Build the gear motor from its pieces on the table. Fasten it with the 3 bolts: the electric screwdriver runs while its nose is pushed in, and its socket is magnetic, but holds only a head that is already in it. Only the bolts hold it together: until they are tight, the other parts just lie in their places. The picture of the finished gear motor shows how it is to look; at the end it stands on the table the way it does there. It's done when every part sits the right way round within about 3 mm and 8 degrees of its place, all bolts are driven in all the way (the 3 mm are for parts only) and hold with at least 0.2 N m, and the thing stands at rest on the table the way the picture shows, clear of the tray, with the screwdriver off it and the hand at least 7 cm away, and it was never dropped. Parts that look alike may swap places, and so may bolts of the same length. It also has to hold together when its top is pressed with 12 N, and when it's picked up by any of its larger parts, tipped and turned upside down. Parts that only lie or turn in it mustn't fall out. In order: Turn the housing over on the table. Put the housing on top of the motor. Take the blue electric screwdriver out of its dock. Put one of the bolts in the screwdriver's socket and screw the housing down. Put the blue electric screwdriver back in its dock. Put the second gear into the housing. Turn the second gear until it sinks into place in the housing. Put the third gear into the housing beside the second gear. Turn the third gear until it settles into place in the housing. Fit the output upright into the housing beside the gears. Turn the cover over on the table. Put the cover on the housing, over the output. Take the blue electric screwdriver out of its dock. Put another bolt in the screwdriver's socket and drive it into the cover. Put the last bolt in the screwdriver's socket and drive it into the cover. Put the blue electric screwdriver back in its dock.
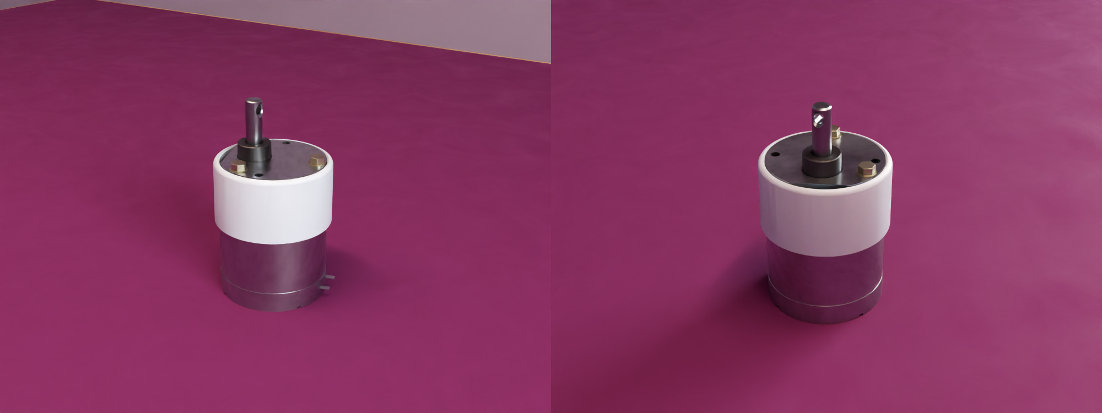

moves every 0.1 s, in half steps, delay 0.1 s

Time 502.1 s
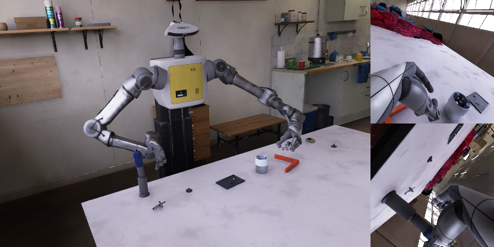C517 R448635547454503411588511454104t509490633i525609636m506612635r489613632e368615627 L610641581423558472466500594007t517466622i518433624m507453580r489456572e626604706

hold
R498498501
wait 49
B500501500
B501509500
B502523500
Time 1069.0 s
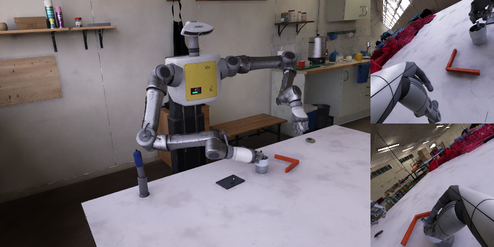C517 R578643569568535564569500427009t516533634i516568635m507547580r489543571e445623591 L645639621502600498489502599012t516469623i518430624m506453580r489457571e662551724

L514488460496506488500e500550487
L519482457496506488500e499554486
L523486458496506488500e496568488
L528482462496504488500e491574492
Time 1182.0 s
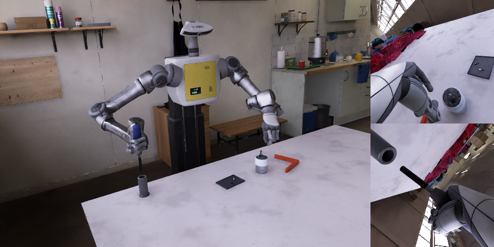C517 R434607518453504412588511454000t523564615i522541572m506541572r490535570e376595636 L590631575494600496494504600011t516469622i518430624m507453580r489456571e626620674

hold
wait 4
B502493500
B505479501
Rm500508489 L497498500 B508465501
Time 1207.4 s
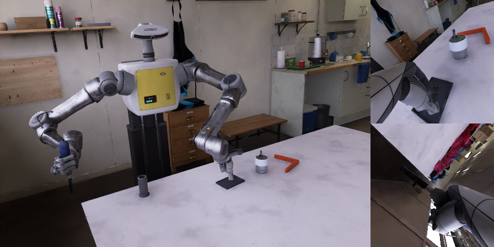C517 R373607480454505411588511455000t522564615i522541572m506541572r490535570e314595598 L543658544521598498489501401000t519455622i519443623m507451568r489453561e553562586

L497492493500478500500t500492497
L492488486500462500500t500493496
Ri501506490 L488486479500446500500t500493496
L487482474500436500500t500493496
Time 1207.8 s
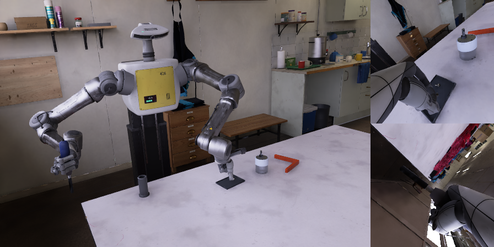C517 R373607480454505411588511454000t522564615i522541572m506541572r490535570e314595598 L541657542521598503510501400000t519455622i519443623m507451568r489453561e551562585

L486478473498430501500t500492497e470514488
L486478473498428501500t500492497
L485476471499428498500t500492497
L486480473500428500500t500492497
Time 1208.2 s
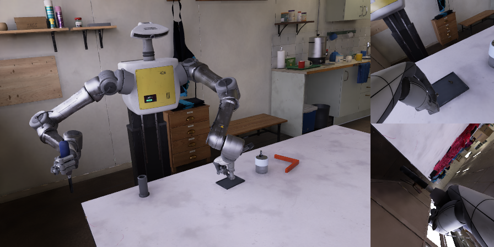C517 R373607480454505411588511454000t522564615i522541572m506541572r490535570e315594598 L538653536517598513557501418000t519455622i519443623m507451568r489453561e546565583

L486476473498428501500t500493497
Rm499508490 L489476473498428501500t500493496e518490503
L489476473497428500500t500493496
L486476473497428500500t500493496
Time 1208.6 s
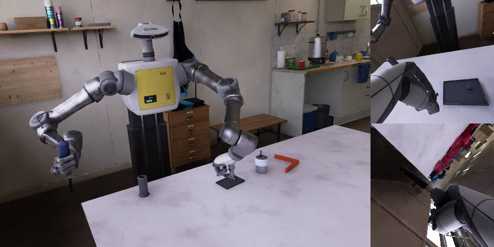C517 R373608480454505411588511455000t522564615i522541572m506541572r490535570e314595598 L534648530509598520590500457000t519455622i519443623m507451568r489453561e547565583

Ri500506490 L486474476498428501500t500492497e546474522
Rr500511486 L487478477498428501500t500492497
Rm500508490 L488478476498428501500t500492497
L488480476498428501500t500492497e560478539
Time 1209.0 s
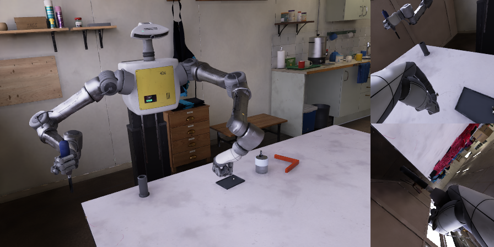C517 R373607480454505411588511454000t522564615i522541572m505541572r490535570e314594598 L531644524499598522600499507000t519455622i519443623m507451568r489453561e556559588

L488476476500426503500t500493497
L487476477504428505500t500493497
Rm501508490 L488476476512428508500t500493496e522478518
Rr499511486 L488480476520430512500t500493496
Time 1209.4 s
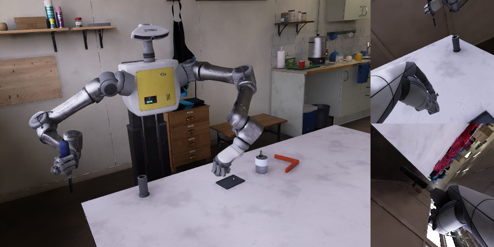C517 R373607480454505411588511455000t522564615i522541572m506541572r490535570e314595598 L527640518486597521583499555000t519455622i519443623m507451568r489453561e567553594

L490480475528430519500t500493497e503500503
L490484475533430522500t500492497
L492482473534430526500t500492497e504518505
Re495502491 L493482475532432531500t500492497
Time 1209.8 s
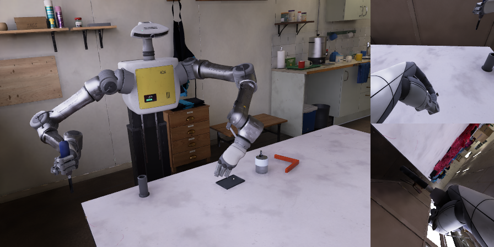C517 R373607480454505411588511454000t522564615i522541572m506541572r490535569e315595599 L524635512461588529546492588000t519455622i519443623m507451568r489453561e568551595

L494484479528432534500t500493497i502508496e518522516
L491484479521432539500t500493497
L488480482515432542500t500493496e527512527
L489486483512430544500t500493496e528514529
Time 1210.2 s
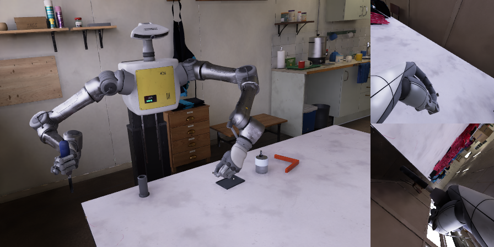C517 R373607480454505411588511455000t522564615i522541572m506541572r490535569e314595598 L521631506429568517504480598000t519455622i521443623m507451568r489453561e571554599

Ri501506490m500508490 L487486484508434542500t500493496
L487490487506442539500t500492497i500507496
L488488492504454530500t500492497
L492494496503470520500t500492497
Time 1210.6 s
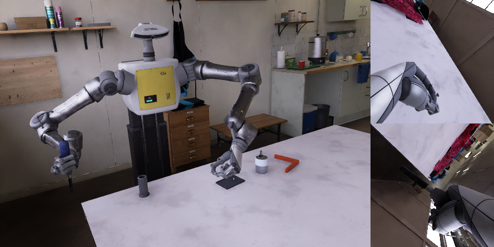C517 R373607480454505411588511454000t522564615i522541572m506541572r490535569e314595598 L518628501412545484469470590000t519456622i520443623m507451568r489453561e575553603

L496494498502484512500t500492497
Lt500492497
L500498503498498501500t500492497
Lt500492497
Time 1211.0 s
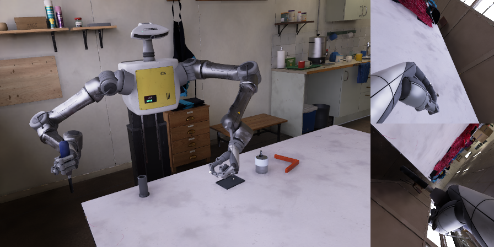C517 R373607480454505411588511454000t522564615i522541572m506541572r490535569e314595598 L517627499411538475462466586000t519455622i520443623m507451568r489453561e575550602

Lt500492496
Ri500506490m499508490 Lt500492496
L498498504t500492496
L484498505500504500500t500492497
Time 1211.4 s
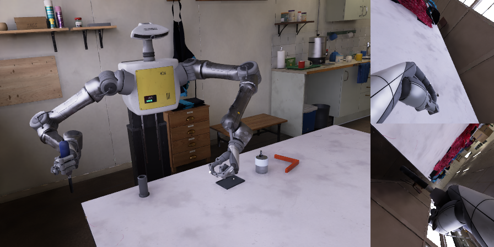C517 R373607480454505411588511455000t522564615i522541572m506541572r490535569e314595598 L517627499411538475461466586000t519455622i520443623m507451568r489453561e575550602

L462498507500512500500t500492497
L442498511500518500500t500492497
L430498512500522500500t500492496e490530490
Rm500508490 L430496512500522500500t500492496e492538496
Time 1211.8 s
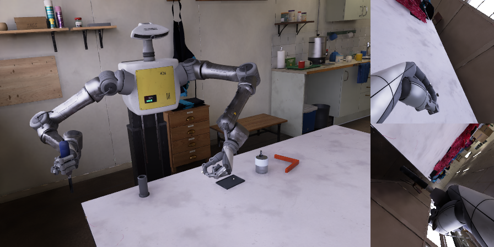C517 R373607480454505411588511454000t522564615i522541572m505541572r490535569e314595598 L508627501409538483469466589000t519455622i520443623m507451568r489453561e573552600

L440492512500518500500t500492496e497546503
L453486509498514501500t500492497e502556512
Rm501508490 L465494510500510503500t500492497e506586523
L481490502498506501500t500492497e506606533
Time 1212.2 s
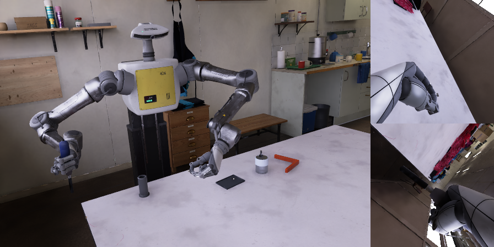C517 R373607480454505411588511454000t522564615i522541572m505541572r490535569e314595598 L496626503408539495481466592000t519455622i520443623m507451568r489453561e572559600

L499490498t500492496e501618540
L516494497498496501500t500492496e493620542
L532494495498490501500t500492496e485612543
Ri501506490 L546498494498484501500t500492497e480604542
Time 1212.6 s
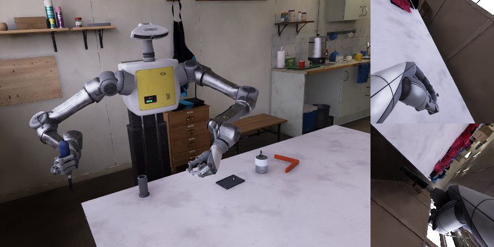C517 R373607480454505411588511455000t522564615i522541572m506541572r490534569e314595598 L496624502408539495481466592000t519455622i520443623m507451568r489453561e573581608

L562502494498480501500t500492497e477592542
L570508495500478503500t500492497e477580539
L570510498501478502500t500493496e479564535
L558510502500480500500t500493496e483548527
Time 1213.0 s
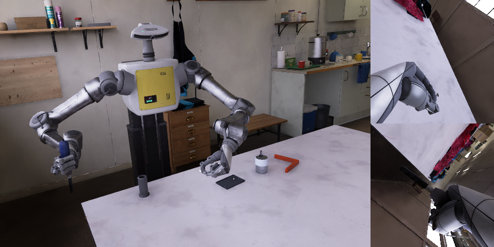C517 R373607480454505411588511455000t522564615i522541572m506541572r490534569e314595598 L510626499409539483468466588000t519455622i519443623m507451568r489453561e570600617

L538504503497486500500t500493496
L518502503t500492497e492514506
Rm500508490 Lt500492497
Lt500492497
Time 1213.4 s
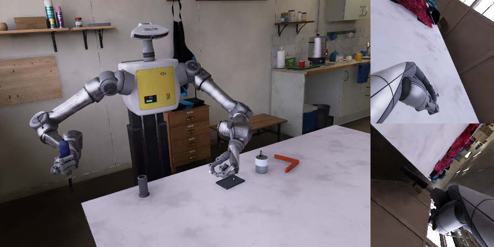C517 R373607480454505411588511454000t522564615i522541572m506541572r490534569e314595598 L517627499411539475461466586000t519455622i520443623m507451568r489453561e568607622

Lt500492497
Ri500506490 Lt500493497
L500496503t500493497
Lt500493497
R503496503 Lt500493497
R511496501503500497500 Lt500493497
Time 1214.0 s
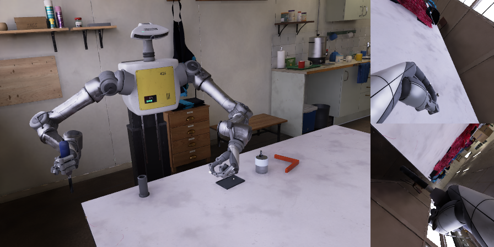C517 R373607480454505411588511454000t522564615i522541572m506541572r490534569e314595598 L517627499411539475461467586000t519455622i520443623m507451568r489453561e567607622

R524496501503498495500 Lt500493497
R544496498507496492500m499508490 Lt500493497
R563496493508494488500 Lt500493497
R585490488510492487500r499511487 Lt500493497
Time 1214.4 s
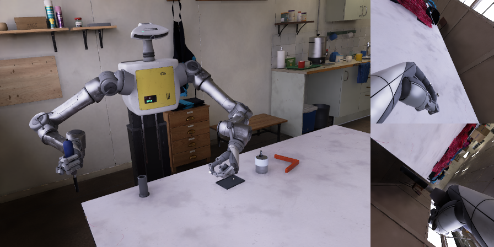C517 R380607479456509411590509456000t522564615i522541572m506541572r490534569e316596595 L517627499411539475461467586000t519455622i520443623m507451568r489453561e567607622

R598488485513492484500 Lt500493497
R604488489513492482500e541510421 Lt500493497
R603490491513490482500 Lt500493497
R602490493513490482500m500508489 Lt500493497
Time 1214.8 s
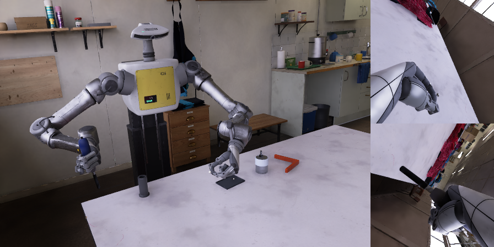C517 R400607476462520410592502461000t522564615i521541572m505541572r490534569e323598581 L517627499411539475461466586000t519455622i520443623m507451568r489453561e567607622

R602486493513490482500 Lt500493497
R603486491512490483500 Lt500493497
R605490487512490483500i501506490m501508490 Lt500493497
R603492484513490482500 Lt500493497
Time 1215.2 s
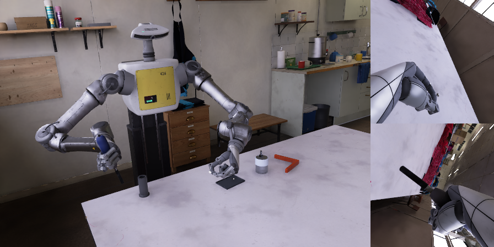C517 R421606473470531410594494467000t522564615i522541572m505541572r490534569e335604568 L517627499411539475461467586000t519455622i520443623m507451568r489453561e567607622

R600492484513490482500 Lt500493497
R601490488513488482500 Lt500493497
R603488491513488482500 Lt500493497
R602488490512490483500 Lt500493497
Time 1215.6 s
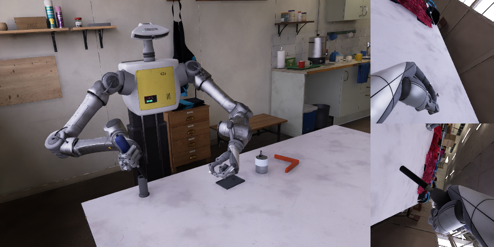C517 R443605470481542411595485472000t522564615i522541572m506541572r490534569e350609557 L517627499411539475461467586000t519455622i520443623m507451568r489453561e567607622

R601488488512492483500e579508457 Lt500493497
R595490490512490483500 Lt500493497
R589490490512490483500 Lt500493497
R581492492510492484500 Lt500493497
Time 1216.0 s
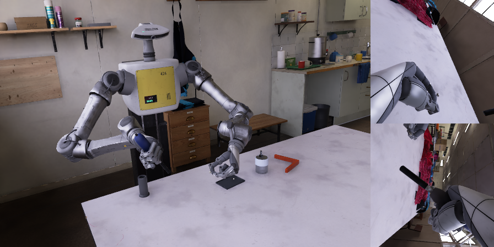C517 R464604467491550414594476477000t522564615i522541572m506541572r490534569e366611548 L517627499411539475461467586000t519455622i520443623m507451568r489453561e567607622

R576490493510492487500 Lt500493497
R569492493510492487500 Lt500493497
R565494494508494488500 Lt500493497
R562496497508494488500m500509490 L500498503t500493497
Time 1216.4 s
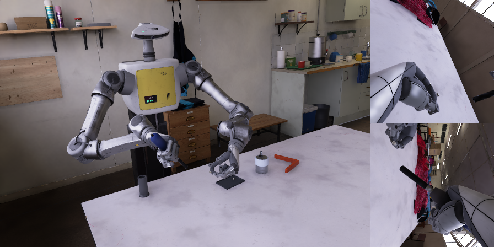C517 R480603465500557418593469479000t522564615i522541572m506541572r490534569e379611544 L517627499411539475461467586000t519455622i520443623m507451568r489453561e567607622

R560496498507494489500 Lt500493497
R552502501505496491500 Lt500493497
R543510506504496492500 Lt500493497
R533518515 Lt500493497
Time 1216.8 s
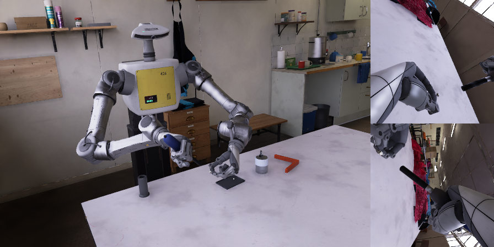C517 R492604465507560420591464481000t522564615i522541572m506541572r490534569e390612542 L517627499411539475461467586000t519455622i520443623m507451568r489453561e567607622

R523522520i500506490 Lt500493497
R519522521 Lt500493497
R515518519 Lt500493497
R511512514 Lt500493497
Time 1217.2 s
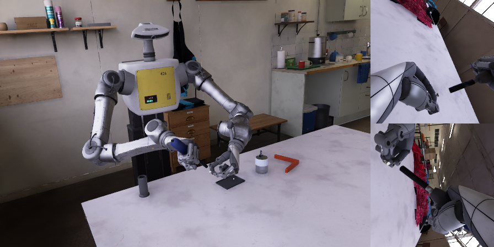C517 R498609468508560420591463482000t522564615i522541572m506541572r490534569e395616545 L517627499411539475461467586000t519455622i520443623m507451568r489453561e567607622

R505508509 Lt500493497
R502502506 Lt500493497
Lt500493497
Lt500493497
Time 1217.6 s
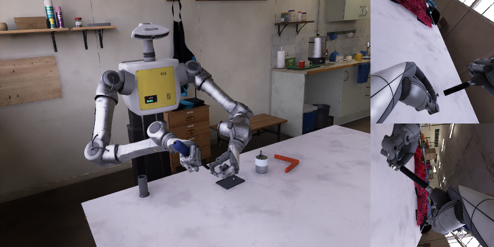C517 R499611469509560420591463482000t522564615i522541572m506541572r490534569e396618547 L517627499411538475461467586000t519455622i520443623m507451568r489453561e567607622

Lt500493497
Lt500493497
Lt500493497
Lt500493497
Rm499508490 Lt500493497
Lt500493497
Lt500493497
Lt500493497
Lt500493497
Rm500508490 Lt500493497
Lt500493497
Lt500493497
Ri501505490 Lt500493497
Rm501508490 Lt500493497i502507495
Lt500493497
Lt500493497
Rr499512488 Lt500493497
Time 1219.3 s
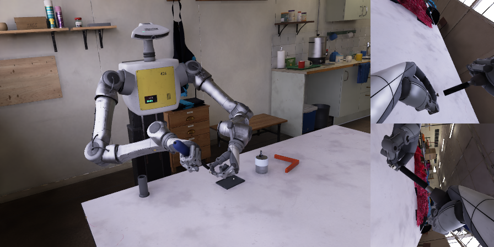C517 R499611469508560420591463482000t522564615i522541572m506541572r490534569e396618547 L517627499411538475461467586000t519455622i520443623m507451568r489453561e567607622

Lt500493497
Lt500493497
Lt500493497
Lt500493497
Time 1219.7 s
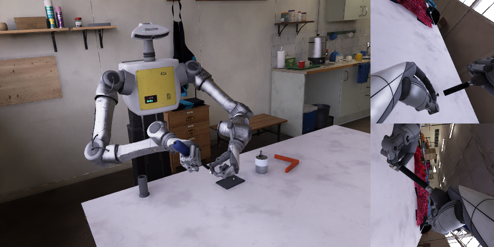C517 R499611469508560420591463482000t522564615i522541572m506541572r490535570e396618547 L517627499411538475461467586000t519455622i521443623m507451568r489453561e567607622

Lt500493497
Lt500493497
Lt500493497
Rm500508490r499511487 Lt500493497
Lt500493497
Lt500493497
Ri500506490 Lt500493497
Lt500493497
Lt500493497
Lt500493497
Lt500493497
Lt500493497
Lt500493497
Lt500493497
Rm499508490 Lt501493497
Lt501493497
Lt501493497
Lt501493497
Lt501493497
Rm500508490 Lt501493497
Lt501493497
Lt501493497
Rr498511487
Rm501508490
hold
Rr499511487
hold
R497500503i501505490
R496504501502502499500
R496510501500504497500
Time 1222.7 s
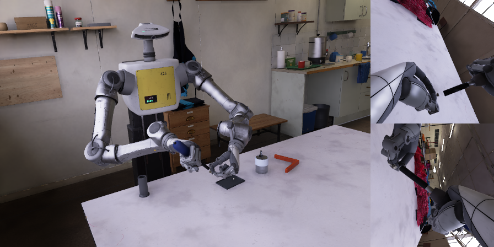C517 R499611469508560420591463482000t522564615i522541572m506541572r490534569e396618547 L517627499411538475461467586000t519455622i521443623m507451568r489453561e567607622

R498510504500504497500
R501510504 L500496503
R502504506
R502502506
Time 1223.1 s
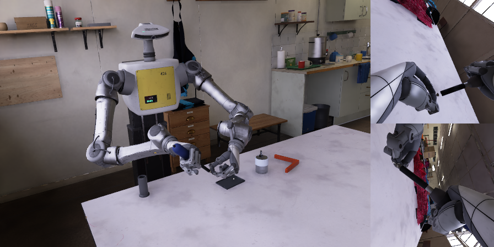C517 R498614469508560420590461480000t522564615i522541572m506541572r490534569e397621549 L517627499411538475461467586000t519455622i521443623m507451568r489453561e567607622

Rr499511487
R499500506
Rm500508490
hold
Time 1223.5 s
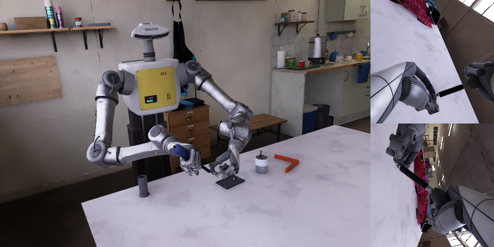C517 R499615470508559420590461480000t522564615i522541572m506541572r490534569e397621550 L517627499411538475461467586000t519455622i521443623m507451568r489453561e567607622

hold
R501498502
Lt502493497
R501496502 Lt502493497
R501494502 Lt502493497
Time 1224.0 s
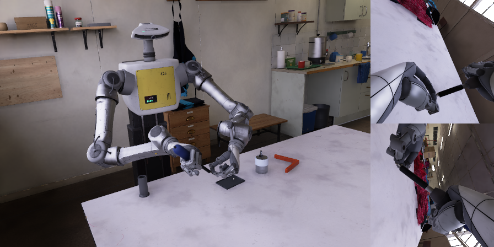C517 R499615469508560420590461480000t522564615i522541572m506541572r490534569e397621550 L517627499411539475461466586000t519455622i521443623m507451568r489453561e567607622

Rr500512487 Lt502493497
R501494504 Lt502493497
R499494506 Lt502493497
R498496507 Lt502493497
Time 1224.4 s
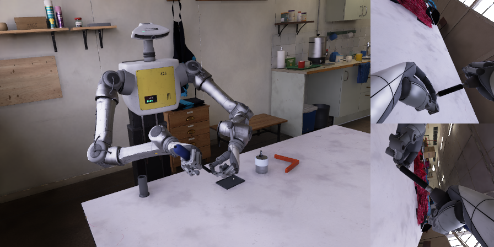C517 R499615469508560420590461480000t522564615i522541572m506541572r491535569e398621550 L517627499411538475461467586000t519455622i521443623m507451568r489453561e567607622

R497498505 Lt502493497
R495498504m499508490 Lt502493497
R497498503i500506490r499511487 Lt502493497
R498498501 Lt502493497
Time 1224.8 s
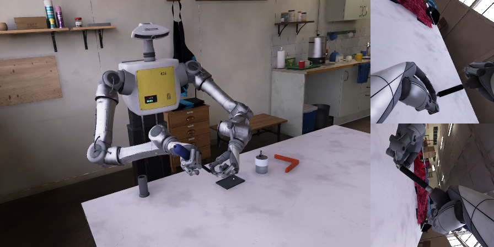C517 R499615470508559420590461480000t522564615i522541572m506541572r491535569e397621550 L517627499411538475461467586000t519455622i521443623m507451568r489453561e567607622

R500498500 Lt502493497
R500498500500500500500r499511487 Lt502493497
Lt502493497
R501496502 Lt502493497
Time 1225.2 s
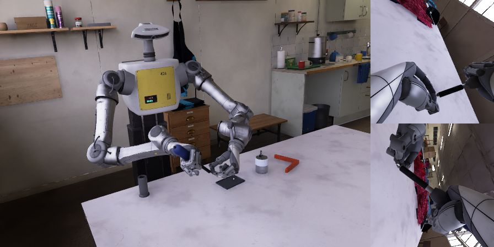C517 R499615469508559420590461480000t522564615i522541572m505541572r490534569e397621550 L517627499411538475461467586000t519455622i521443623m507451568r489453561e567607622

R503496503m500509490 Lt502493497
Lt503493497
R501496504 Lt503493497
R499494506m501508490 Lt503493497
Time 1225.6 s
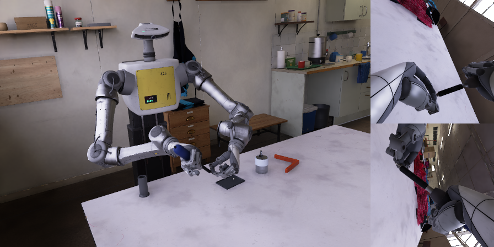C517 R499615469508559420590461480000t522564615i522541572m505541572r490534569e398621550 L517627499411538475461466586000t519455622i521443623m507451568r489453561e567607622

R498496507 Lt503493497
Rr498511487 Lt503493497
R495498504 Lt503493497
R497498503 Lt503493497
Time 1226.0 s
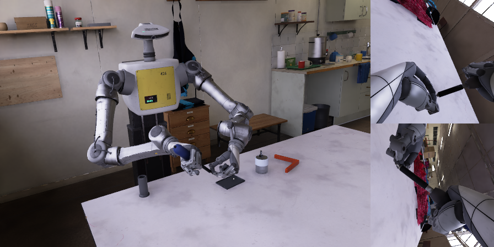C517 R499615470508559420590461480000t522564615i522542572m506541572r490534569e398621550 L517627499411538475461467586000t519455622i521443623m507451568r489453561e567607622

R498500501 Lt503493497
R498500501503504503500 Lt503493497
R495502507509510508500 Lt503493498
R493500511514516512500r499512488 Lt503493498
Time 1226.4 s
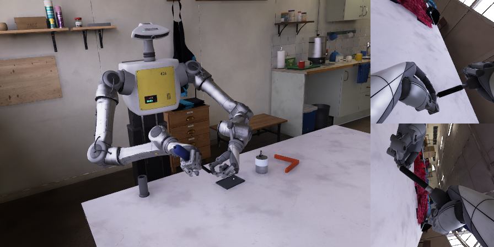C517 R499615470507560420590461478000t522564615i522542572m506541572r490534569e398622550 L517627499411539475461467586000t519455622i521443623m507451568r489453561e567607622

R493498511516520513500 Lt503493497
R493498511517522515500 Lt503493497
R492498512517522515500e539484484 Lt503493497
R490498510517522515500m500508490 Lt503493497
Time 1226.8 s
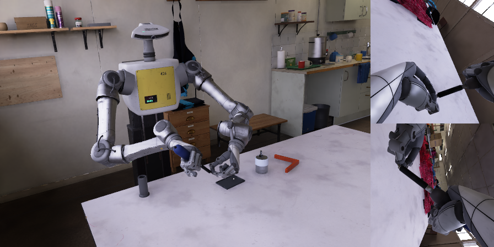C517 R496617471491568427589472464000t522564615i522542572m506541572r490534569e403620549 L517627499411539475461467586000t519455622i521443623m507451568r489453561e567607622

R490498510517522515500 Lt503493497
R492498512517520515500 Lt503493497
R493496513517520515500r499512488 Lt503493497
R493498513518522513500 Lt503493497
